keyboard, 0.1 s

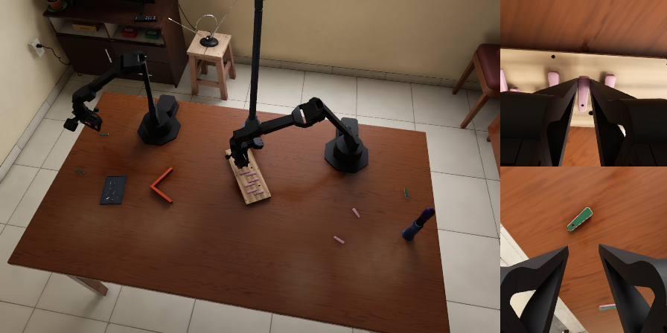R -760 1317 1095, 0 100 0, 87 0 -50, 34. L -63 1351 907, -1 100 -1, -34 1 94, 12. Camera 1395, -1 83 55, 100 1 0

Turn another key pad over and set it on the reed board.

L> f3 x10
